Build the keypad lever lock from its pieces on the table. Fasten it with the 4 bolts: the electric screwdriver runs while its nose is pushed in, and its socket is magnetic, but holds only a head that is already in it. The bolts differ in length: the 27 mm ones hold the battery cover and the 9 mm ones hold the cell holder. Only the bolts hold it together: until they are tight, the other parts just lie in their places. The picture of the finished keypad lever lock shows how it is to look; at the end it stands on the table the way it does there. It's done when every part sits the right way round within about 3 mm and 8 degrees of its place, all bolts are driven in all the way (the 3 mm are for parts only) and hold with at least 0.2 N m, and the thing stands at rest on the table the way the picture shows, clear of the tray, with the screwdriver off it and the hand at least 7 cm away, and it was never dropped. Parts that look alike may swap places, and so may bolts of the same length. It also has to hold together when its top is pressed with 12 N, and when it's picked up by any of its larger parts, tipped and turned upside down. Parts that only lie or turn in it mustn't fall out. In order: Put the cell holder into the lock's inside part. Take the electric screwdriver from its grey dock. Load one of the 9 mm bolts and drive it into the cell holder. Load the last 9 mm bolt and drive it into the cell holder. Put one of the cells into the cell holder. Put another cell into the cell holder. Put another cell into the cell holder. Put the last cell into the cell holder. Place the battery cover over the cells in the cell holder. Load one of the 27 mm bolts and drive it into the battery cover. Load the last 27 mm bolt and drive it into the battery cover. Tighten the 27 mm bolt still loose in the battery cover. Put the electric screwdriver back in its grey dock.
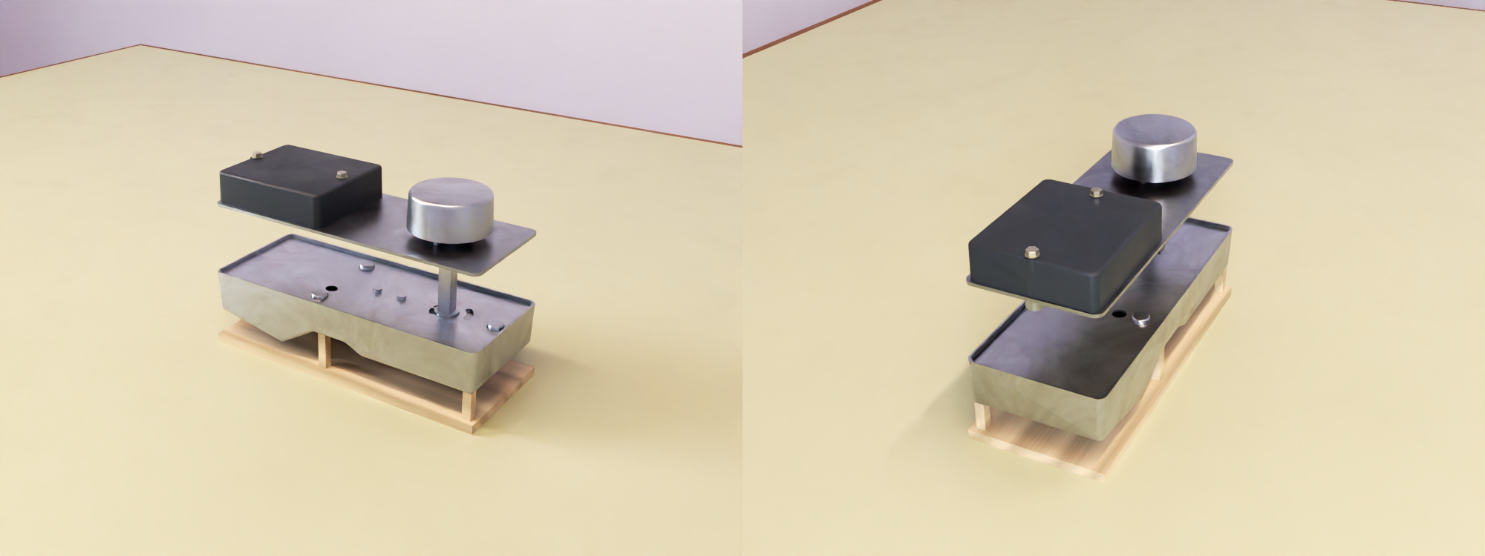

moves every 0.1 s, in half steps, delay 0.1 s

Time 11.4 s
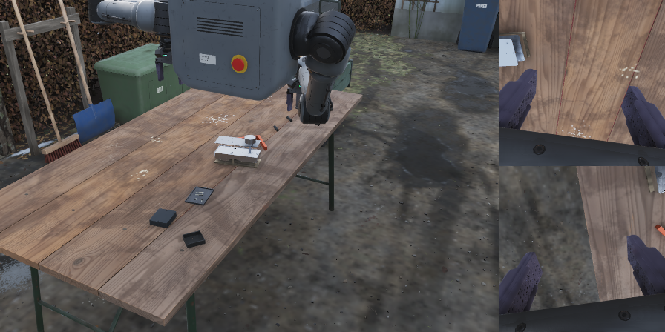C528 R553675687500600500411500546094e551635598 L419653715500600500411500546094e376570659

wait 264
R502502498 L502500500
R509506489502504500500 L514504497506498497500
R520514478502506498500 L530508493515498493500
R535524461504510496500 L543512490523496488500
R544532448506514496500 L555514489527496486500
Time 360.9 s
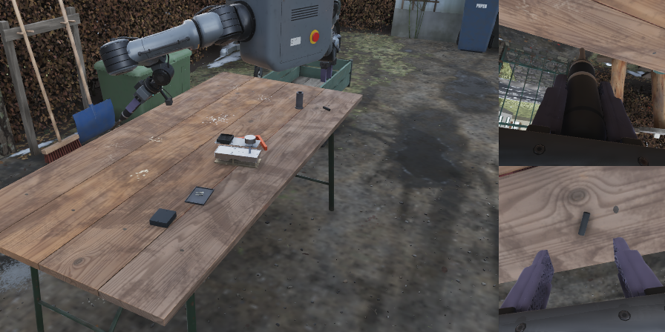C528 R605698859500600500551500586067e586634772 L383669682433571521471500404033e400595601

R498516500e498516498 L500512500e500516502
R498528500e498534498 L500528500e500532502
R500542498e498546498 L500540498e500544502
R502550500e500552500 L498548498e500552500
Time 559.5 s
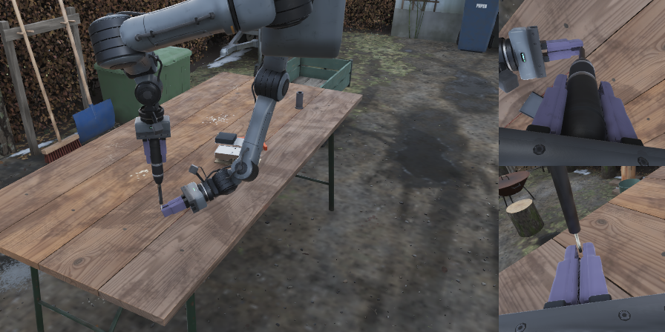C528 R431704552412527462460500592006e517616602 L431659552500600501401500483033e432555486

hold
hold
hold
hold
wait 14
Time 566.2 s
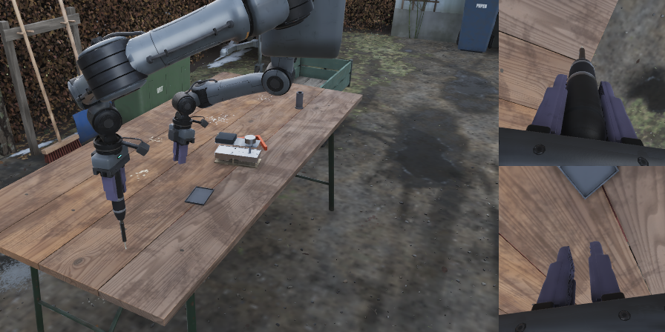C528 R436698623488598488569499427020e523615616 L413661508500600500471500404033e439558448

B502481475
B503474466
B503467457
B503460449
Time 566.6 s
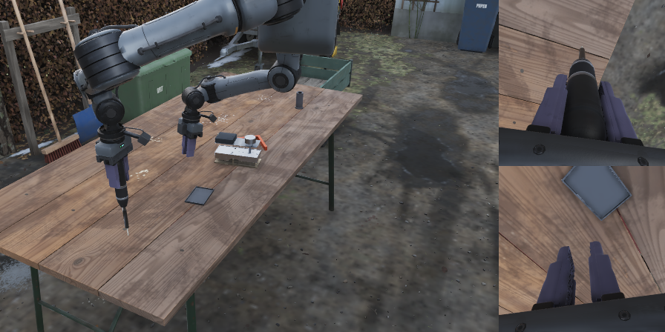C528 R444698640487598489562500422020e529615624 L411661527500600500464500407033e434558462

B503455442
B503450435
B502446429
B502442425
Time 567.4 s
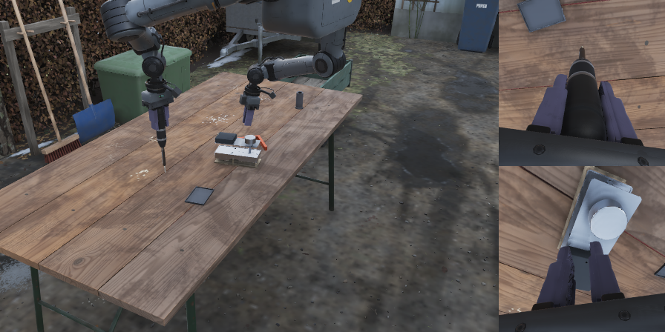C528 R502698713483598495524500403020e572615662 L426661624500600500428500430033e420558552

B503442424
B503444427
B503447432
B502452437
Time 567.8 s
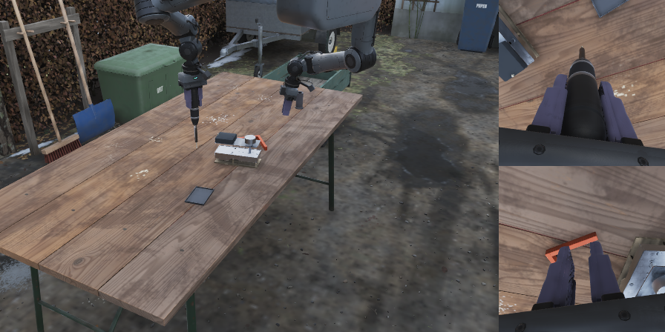C528 R546698740483598499502500400020e602615675 L451661671500600500414500448033e428558603

B502458444
B503464453
B503470461
B502477470
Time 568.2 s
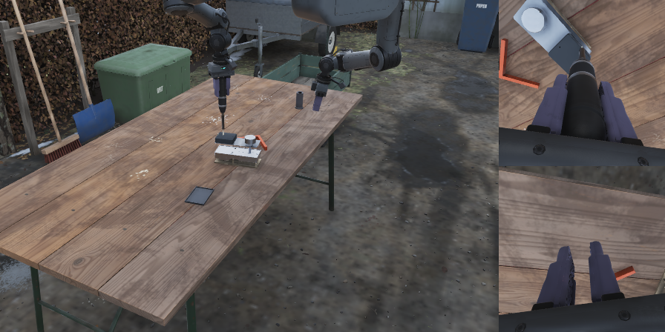C528 R580698753483598502485499401020e626615679 L475661700500600500407500463033e442558639

B501485480
B501493490
hold
hold
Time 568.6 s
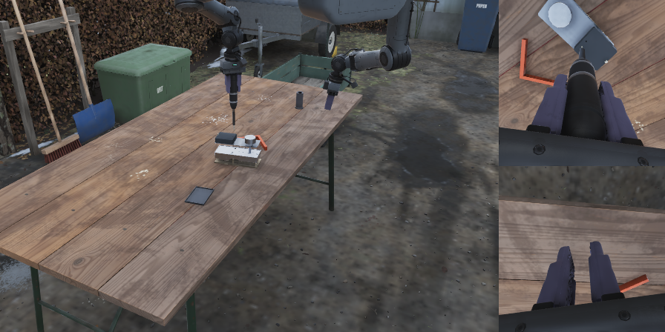C528 R591698755483598503480499402020e636615680 L483661708500600500405500468033e450558652

hold
hold
hold
hold
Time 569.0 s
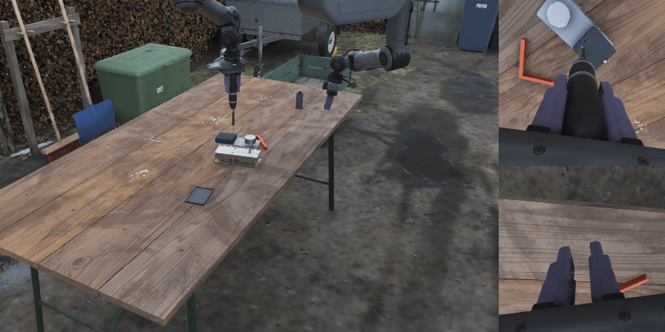C528 R590698755483598503480500402020e635615680 L483661708500600500405500468033e449558651

hold
hold
hold
hold
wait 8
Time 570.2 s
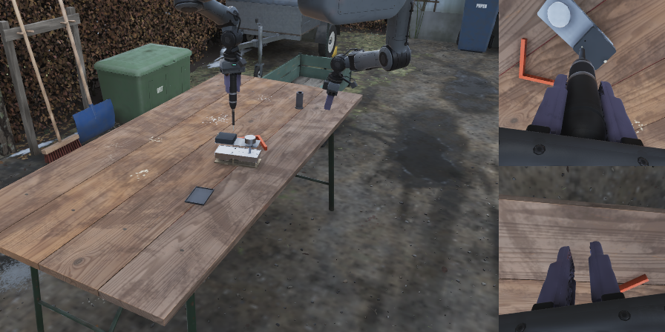C528 R590698755483598503480500402020e635615680 L483661708500600500405500468033e449558652

hold
hold
hold
hold
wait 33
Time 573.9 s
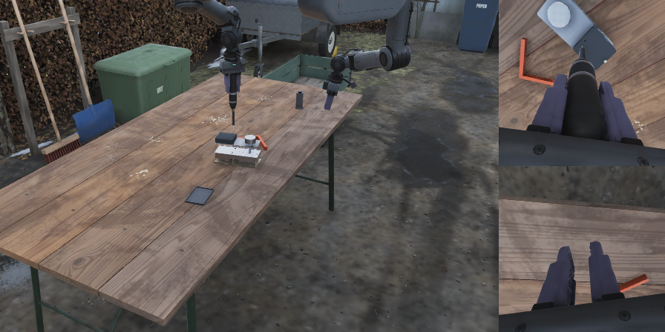C528 R590698755483598503480500402020e635615680 L483661708500600500405500468033e449558652

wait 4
L500502498
L497512492
L497518488
L497520488
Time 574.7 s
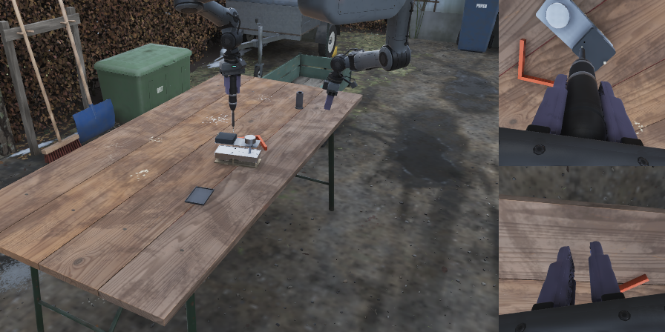C528 R590698755483598503480500402020e635615680 L483663707500600500405500468033e449558651

L499516492
L500508496
L500502500
L500500500
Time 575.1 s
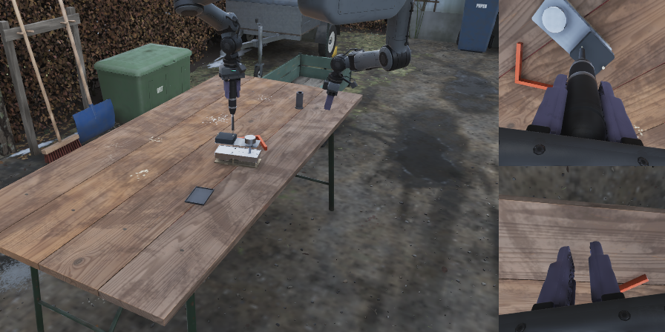C528 R591698755483598503480500402020e635615680 L482666705500600500405500468033e449560650

L500502500
L500502502
L500502502
L500502502
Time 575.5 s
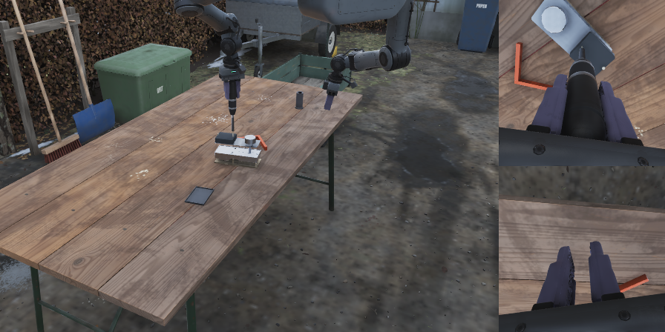C528 R590698755483598503480500402020e635615680 L482667705500600500405500468033e450561650

hold
hold
L498498500
hold
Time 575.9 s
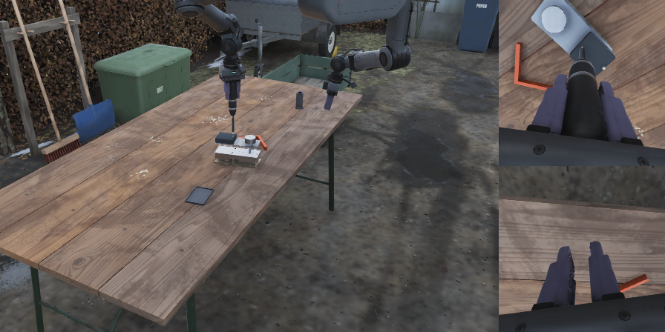C528 R590698755483598503480500402020e635615680 L482667706500600500405500468033e450561650

hold
hold
hold
hold
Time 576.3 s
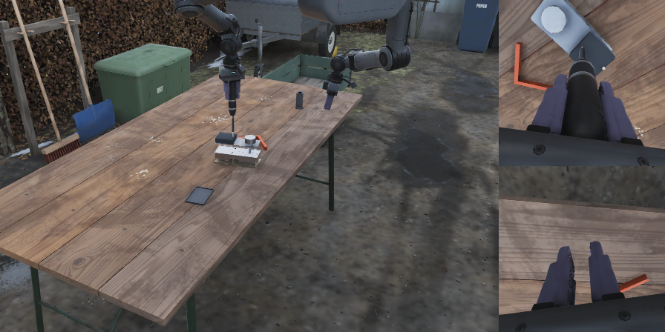C528 R590698755483598503480500402020e635615680 L482667705500600500405500468033e450561650

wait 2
L500502500
L500508500
L500510500
L502508502
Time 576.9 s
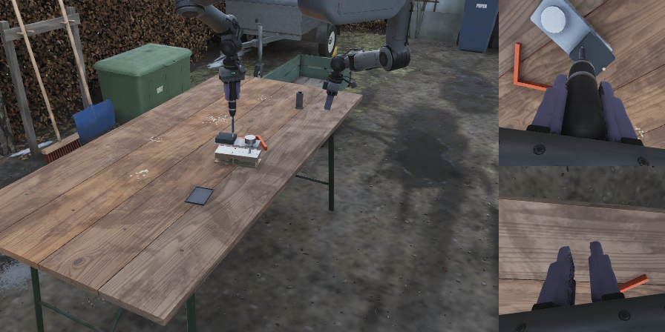C528 R590698755483598503480500402020e635615680 L482668705500600500405500468033e450562650

L500506502
L500506500
L500504500
L500502500
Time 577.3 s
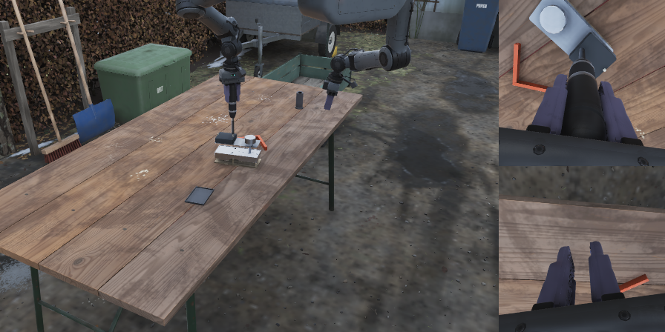C528 R590698755483598503480500402020e635615680 L482670706500600500405500468033e451563651

L500502500
L500502500
L500502502
hold
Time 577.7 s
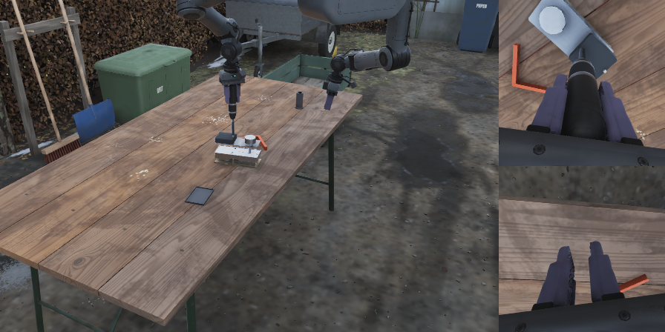C528 R590698755483598503480500402020e635615680 L482671705500600500405500468033e451563651

hold
hold
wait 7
L500496500
L500494500
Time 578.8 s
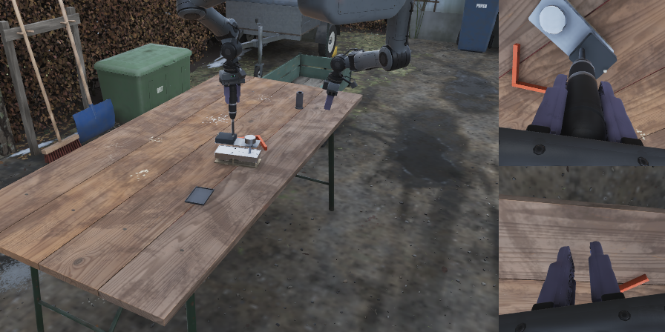C528 R590698755483598503480500402020e635615680 L482671706500600500405500468033e451563651

L500494498
hold
L500500498
L498502500
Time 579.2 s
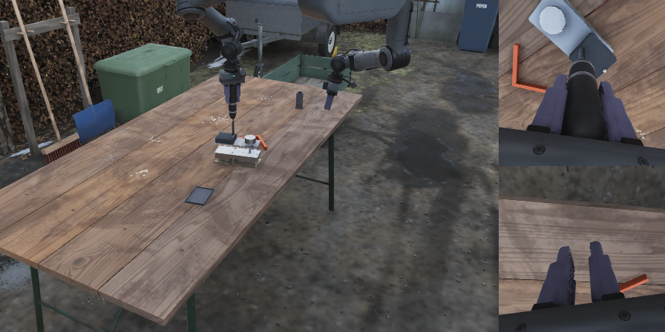C528 R590698755483598503480500402020e635615680 L482671705500600500405500468033e451563650

L498502500
hold
hold
hold
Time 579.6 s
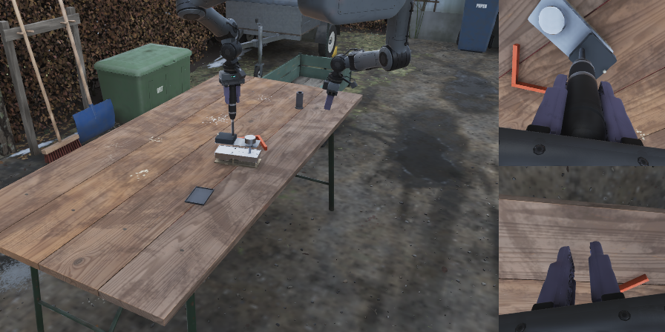C528 R590698755483598503480500402020e635615680 L482672705500600500405500468033e451563650

hold
hold
hold
hold
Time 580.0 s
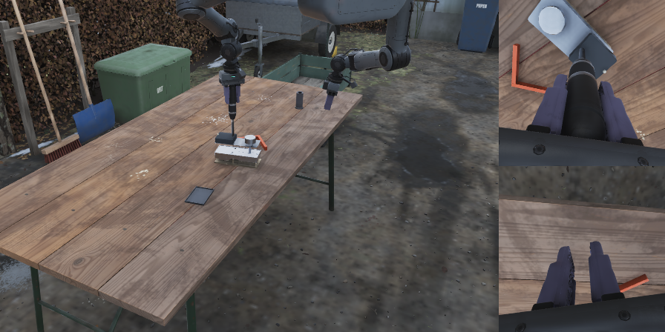C528 R590698755483598503480500402020e635615680 L482672705500600500405501468033e451563650

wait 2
L500500500
L500504500
L500506500
L500508500
L500508500
L502506500
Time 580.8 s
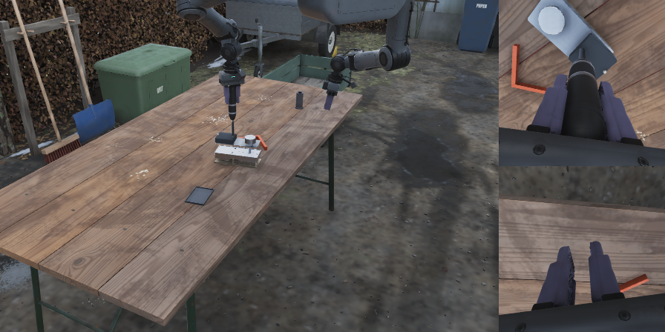C528 R590698755483598503480500402020e635615680 L482672706501600500405500468033e451564651

L502506500
hold
hold
hold
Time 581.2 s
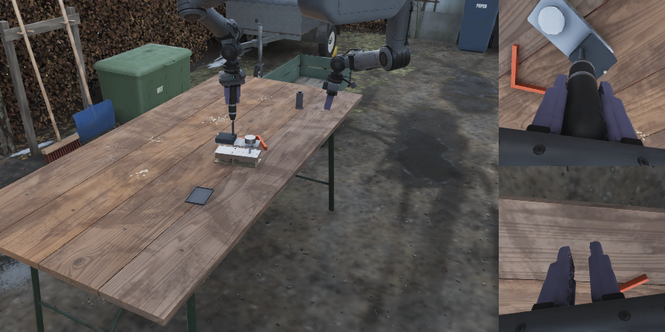C528 R590698755483598503480500402020e635615680 L482672706500600500405500468033e452564651

hold
L500506498
hold
hold
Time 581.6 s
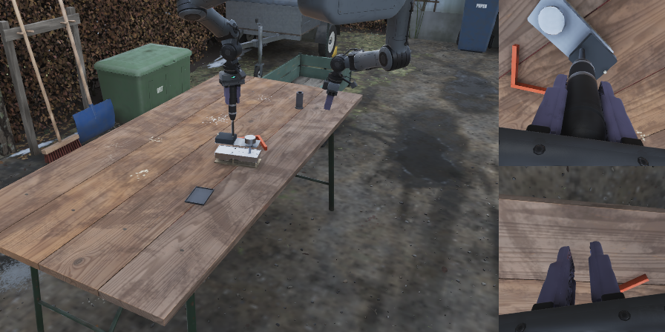C528 R590698755483598503480500402020e635615680 L482672706500600500405500468033e452564651

hold
L500506500
hold
L500506498
